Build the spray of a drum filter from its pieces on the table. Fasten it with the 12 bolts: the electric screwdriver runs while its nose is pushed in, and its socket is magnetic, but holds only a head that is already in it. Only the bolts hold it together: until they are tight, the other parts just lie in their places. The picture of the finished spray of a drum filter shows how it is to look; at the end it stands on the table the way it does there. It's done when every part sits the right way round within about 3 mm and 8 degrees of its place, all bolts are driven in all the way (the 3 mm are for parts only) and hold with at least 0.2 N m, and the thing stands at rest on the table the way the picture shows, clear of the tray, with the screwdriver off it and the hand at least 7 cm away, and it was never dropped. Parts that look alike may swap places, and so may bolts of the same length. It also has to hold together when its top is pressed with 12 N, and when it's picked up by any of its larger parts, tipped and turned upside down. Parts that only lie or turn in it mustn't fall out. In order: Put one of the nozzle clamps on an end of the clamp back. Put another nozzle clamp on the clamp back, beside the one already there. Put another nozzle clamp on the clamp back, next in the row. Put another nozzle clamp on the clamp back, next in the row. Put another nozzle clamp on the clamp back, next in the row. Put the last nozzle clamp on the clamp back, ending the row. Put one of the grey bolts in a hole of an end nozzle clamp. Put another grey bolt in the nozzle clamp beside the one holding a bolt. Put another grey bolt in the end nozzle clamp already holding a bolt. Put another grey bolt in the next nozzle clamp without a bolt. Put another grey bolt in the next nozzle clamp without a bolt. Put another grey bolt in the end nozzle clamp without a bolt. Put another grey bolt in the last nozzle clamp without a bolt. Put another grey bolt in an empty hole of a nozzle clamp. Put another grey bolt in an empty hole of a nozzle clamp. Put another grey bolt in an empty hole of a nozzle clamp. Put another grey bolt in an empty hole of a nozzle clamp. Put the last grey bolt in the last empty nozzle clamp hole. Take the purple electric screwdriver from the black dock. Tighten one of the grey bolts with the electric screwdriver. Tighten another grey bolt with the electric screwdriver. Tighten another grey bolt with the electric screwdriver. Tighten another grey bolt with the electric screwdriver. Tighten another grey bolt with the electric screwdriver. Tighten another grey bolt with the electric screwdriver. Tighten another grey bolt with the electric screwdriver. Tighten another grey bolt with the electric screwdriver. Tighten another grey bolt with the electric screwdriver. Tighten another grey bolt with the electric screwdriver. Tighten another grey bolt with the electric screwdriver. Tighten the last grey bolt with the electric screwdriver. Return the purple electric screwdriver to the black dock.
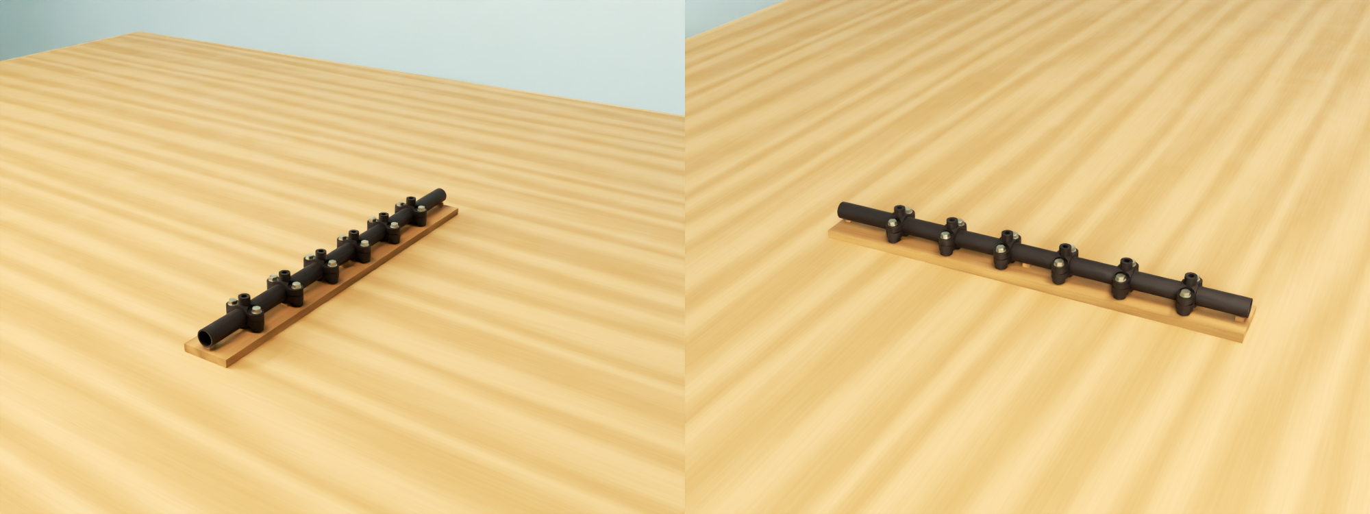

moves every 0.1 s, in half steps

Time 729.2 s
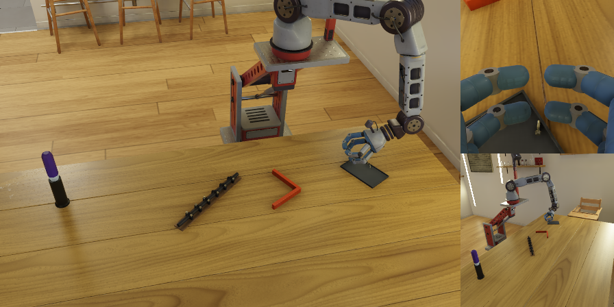C540 R608767574415552489487501599011t518486631i518514631m482514631r482486631e639645603

hold
hold
hold
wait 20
R502504500502500502500
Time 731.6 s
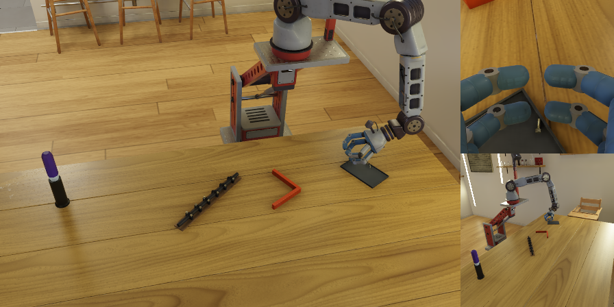C540 R609767574416553489488501599011t518486631i518514631m482514631r482486631e639645603

R504506500504502502500
R506510500506502500500
R508508500508500500500
R508510502508500500500
